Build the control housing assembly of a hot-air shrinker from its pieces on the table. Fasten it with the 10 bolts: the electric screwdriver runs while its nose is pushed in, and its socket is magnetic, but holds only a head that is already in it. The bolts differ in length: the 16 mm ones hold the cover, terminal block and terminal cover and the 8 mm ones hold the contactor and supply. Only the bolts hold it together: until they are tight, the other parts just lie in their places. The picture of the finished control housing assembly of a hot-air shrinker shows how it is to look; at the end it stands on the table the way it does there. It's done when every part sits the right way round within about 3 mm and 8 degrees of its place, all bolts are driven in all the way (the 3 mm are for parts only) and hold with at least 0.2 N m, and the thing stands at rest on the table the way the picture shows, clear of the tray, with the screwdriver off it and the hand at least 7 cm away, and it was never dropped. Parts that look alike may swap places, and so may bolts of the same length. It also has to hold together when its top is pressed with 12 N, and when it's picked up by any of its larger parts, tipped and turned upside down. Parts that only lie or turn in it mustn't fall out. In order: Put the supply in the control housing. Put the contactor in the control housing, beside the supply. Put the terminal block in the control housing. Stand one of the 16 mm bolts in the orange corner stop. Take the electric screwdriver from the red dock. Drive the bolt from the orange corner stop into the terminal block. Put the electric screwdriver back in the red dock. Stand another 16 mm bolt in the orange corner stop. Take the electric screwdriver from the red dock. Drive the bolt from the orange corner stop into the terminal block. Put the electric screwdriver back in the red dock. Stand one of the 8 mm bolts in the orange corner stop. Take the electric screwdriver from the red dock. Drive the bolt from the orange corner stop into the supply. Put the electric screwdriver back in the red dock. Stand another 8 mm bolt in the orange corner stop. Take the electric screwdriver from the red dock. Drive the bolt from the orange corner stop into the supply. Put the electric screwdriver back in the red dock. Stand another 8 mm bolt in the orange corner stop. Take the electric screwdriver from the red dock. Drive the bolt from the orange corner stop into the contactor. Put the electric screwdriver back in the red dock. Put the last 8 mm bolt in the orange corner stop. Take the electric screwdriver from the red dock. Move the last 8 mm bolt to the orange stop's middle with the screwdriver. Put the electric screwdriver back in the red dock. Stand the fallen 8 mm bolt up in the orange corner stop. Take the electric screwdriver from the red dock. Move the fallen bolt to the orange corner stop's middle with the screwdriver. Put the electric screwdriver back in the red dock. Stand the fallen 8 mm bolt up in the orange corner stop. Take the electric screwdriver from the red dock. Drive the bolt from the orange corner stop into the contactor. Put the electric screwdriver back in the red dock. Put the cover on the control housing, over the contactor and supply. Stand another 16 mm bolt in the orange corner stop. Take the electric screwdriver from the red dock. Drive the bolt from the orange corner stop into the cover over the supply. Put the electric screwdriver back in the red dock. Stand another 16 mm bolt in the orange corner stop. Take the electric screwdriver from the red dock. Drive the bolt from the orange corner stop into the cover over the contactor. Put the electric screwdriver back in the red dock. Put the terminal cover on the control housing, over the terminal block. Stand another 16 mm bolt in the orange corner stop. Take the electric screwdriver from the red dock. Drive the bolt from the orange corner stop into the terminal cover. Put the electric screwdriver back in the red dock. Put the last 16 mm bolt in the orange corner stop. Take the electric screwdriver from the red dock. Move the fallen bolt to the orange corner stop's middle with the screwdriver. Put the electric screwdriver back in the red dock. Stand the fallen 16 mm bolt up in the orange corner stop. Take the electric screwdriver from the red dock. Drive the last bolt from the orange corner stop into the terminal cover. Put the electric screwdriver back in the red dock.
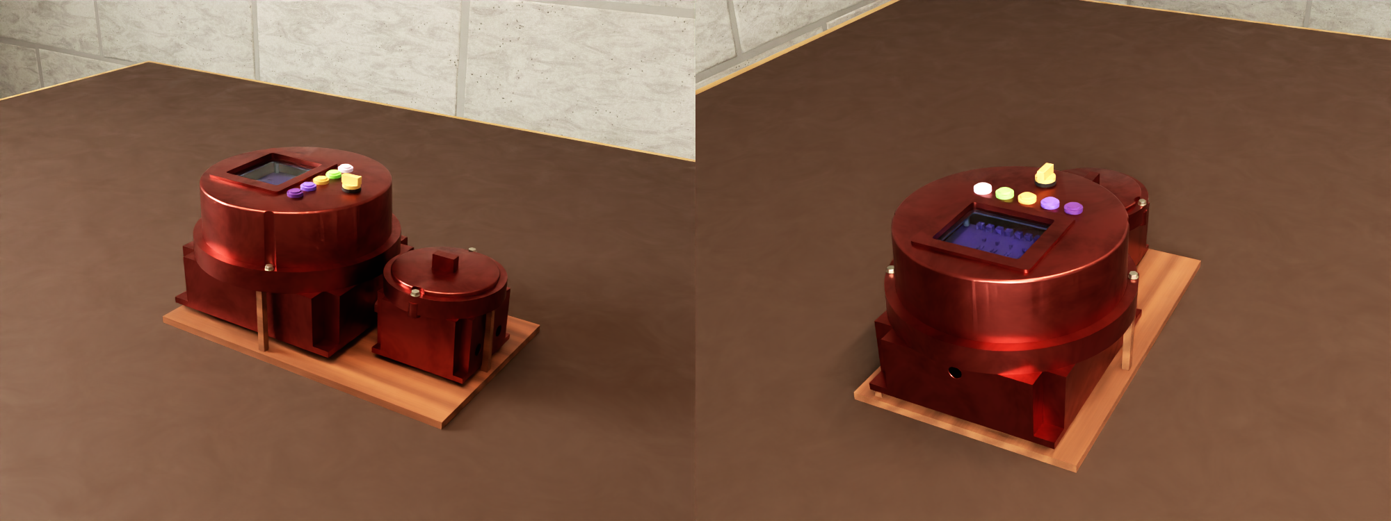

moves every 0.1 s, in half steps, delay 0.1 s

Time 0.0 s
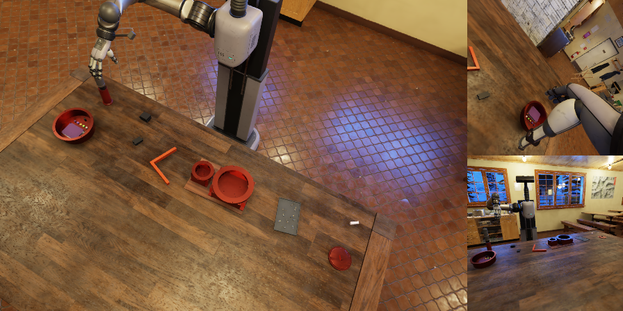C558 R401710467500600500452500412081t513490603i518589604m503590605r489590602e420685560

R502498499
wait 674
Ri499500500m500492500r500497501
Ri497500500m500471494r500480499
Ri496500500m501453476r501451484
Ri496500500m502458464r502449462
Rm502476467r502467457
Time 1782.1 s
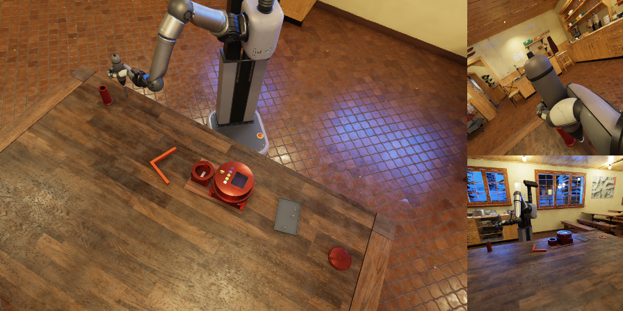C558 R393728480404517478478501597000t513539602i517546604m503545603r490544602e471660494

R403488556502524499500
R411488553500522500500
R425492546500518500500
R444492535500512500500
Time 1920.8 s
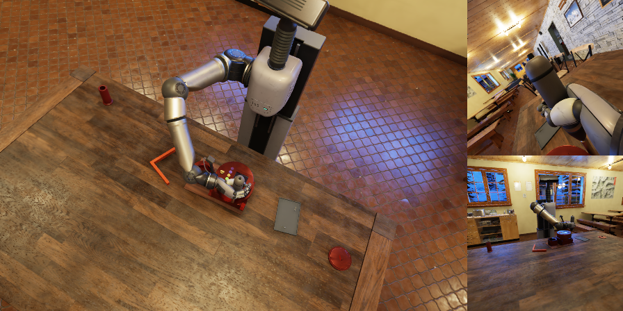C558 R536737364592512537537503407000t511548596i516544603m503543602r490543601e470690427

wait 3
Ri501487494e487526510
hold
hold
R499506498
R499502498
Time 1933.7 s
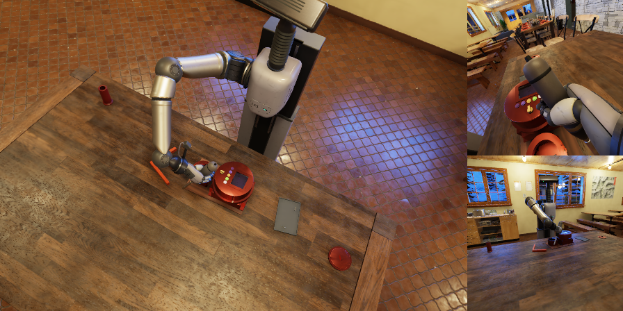C558 R501751386563553556549529418000t513546598i519546604m504544603r490545602e465678438

R446538580505472539500m500503501
R453536583506470536500
R454534585506470536500
R457534586508470535500
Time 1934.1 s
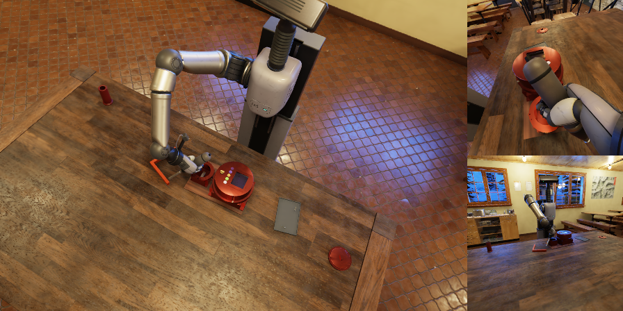C558 R491759401540562567553544428000t513546598i519546604m504544603r490545602e465673441

R460532584507468534500
R461530578508466532500r499500500
R459528575509466530500
R453524572511466529500
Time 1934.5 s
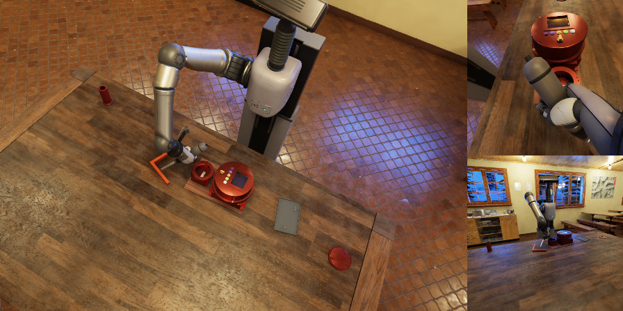C558 R482765416514564576556558441000t513546598i519546604m503544603r489545602e468668442

R444522570512464528500
R437520565514464527500
R433518558513464525500
R426514551515464524500
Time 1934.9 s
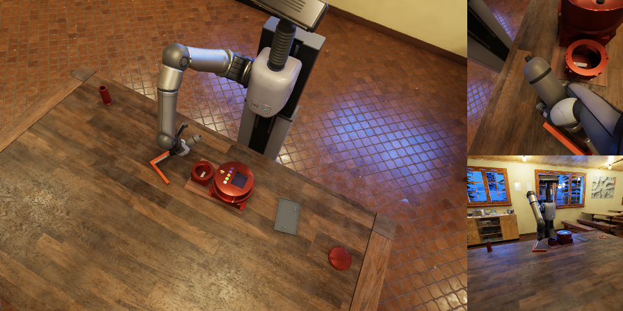C558 R471769429487557581556572459000t513546598i519546604m503544603r489546602e471665439

R418510546515464521500
R409508543517462520500
R402506540519462519500
R396500537521462518500
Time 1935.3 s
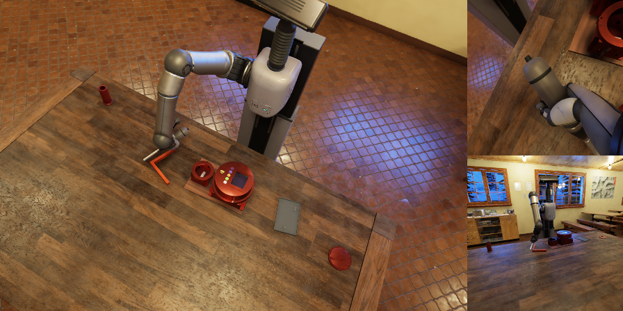C558 R455772437463545581553582479000t513546598i519546604m503544603r489546602e474667434

R391494532521462515500
R386488528523464514500
R383486528523464511500
R383482528525464510500
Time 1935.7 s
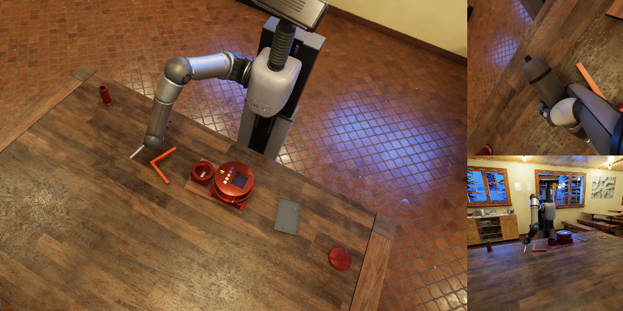C558 R434770443442530576548588503000t513546598i519546604m503544603r489546602e474672431

R387478530527464509500
R392472531526464508500
R397468531528464506500t505498503
R402464535529464505500
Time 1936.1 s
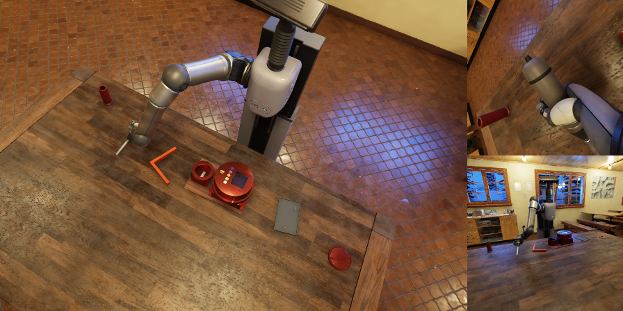C558 R413767449425515565541587527000t513546598i519546604m503544603r489546602e472678429

R409462543531466504500t505498502
R416458547532468502500i498495498
R426456551531468500500
R433456551532470499500e486506511
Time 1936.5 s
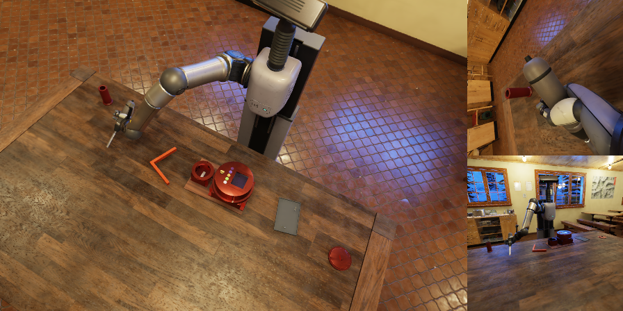C558 R397760456413502550531580551000t513546598i518546604m503544603r489546602e470682430

R438456552534470498500
R444454554536472497500i499494498
R450450557536472497500
R456448558536474494500
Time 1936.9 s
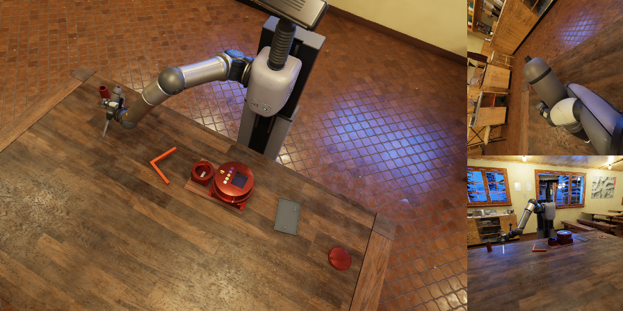C558 R385752465406495533522567571000t512546598i518546604m503544603r489546602e468683431

R461446559538476493500
R467446561538478493500r501500500
R470444561538480493500
R474444561539480490500
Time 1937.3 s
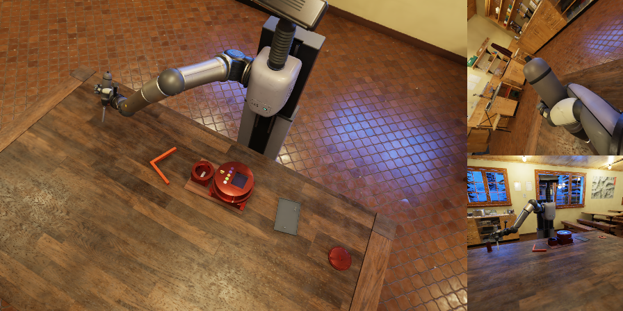C558 R378743475402494517512548587000t512546598i518546604m503544603r489546602e467685431

R478442559539482490500e494502506
R479440558540484489500
R479440558540484489500
R480444555538486488500
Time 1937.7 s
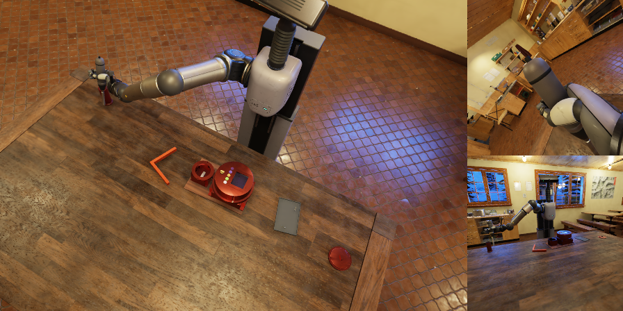C558 R373734485400497505504524597000t512546598i518546604m503544603r489546602e467686431

R485450547534488491500
R490458537528492492500
R494468528522494494500
R496480517
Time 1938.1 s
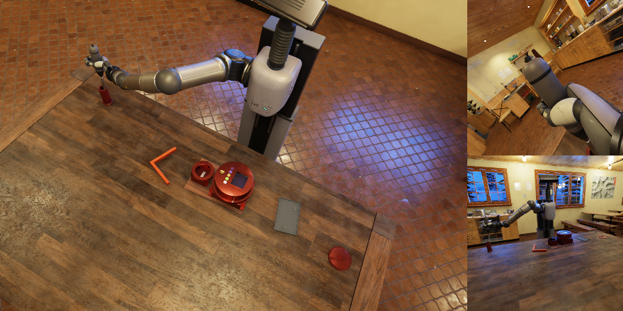C558 R370726493400503498498504600000t512546598i518546604m503544603r489546602e465687434

hold
R503494501502500499500t505499502
hold
hold
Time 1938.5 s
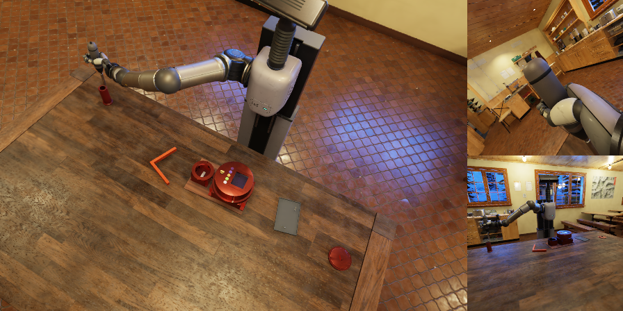C558 R369725495400505497497501600000t512546598i518546604m503544603r489546602e464687434

R503496501501500497500
hold
Rt505500501
hold
hold
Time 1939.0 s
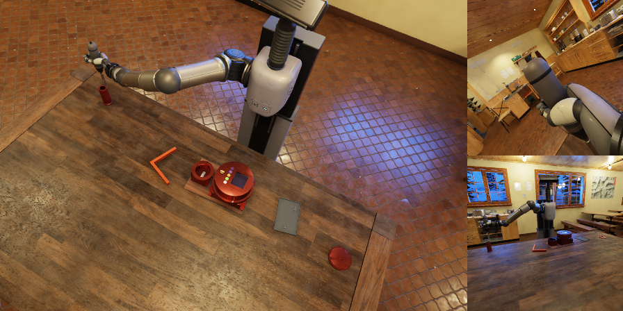C558 R369725495400506497497500600000t512546598i518546604m503544603r489547603e464687434

hold
Rr500500501
hold
hold
Rr500498499
hold
hold
hold
Rr500500501
hold
Rr500499500
Rr500499499
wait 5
R499498498
R488504496499500498500
R479514497500500496500
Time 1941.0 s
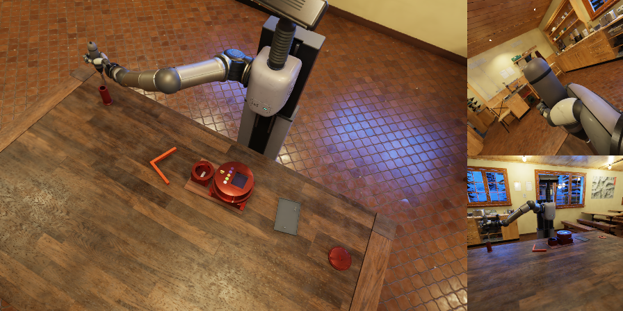C558 R369725495400506497497500600000t512546598i518546604m503544603r489547603e464687434

R477524498499500494500
R481530500e484524517
R490538499
R497544499
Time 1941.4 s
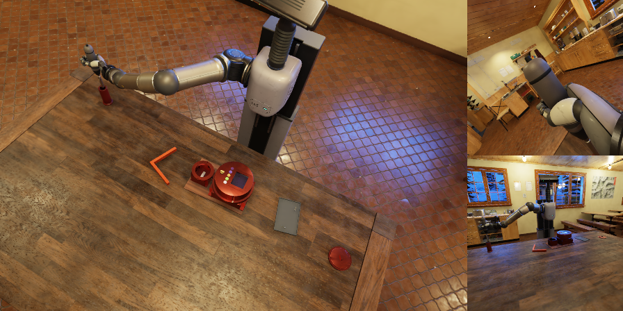C558 R365729494400508497497501600000t512546598i518546604m503544603r489547603e462691436

R503548501
R506552501
R506554501t504500501e491536515
R506554501
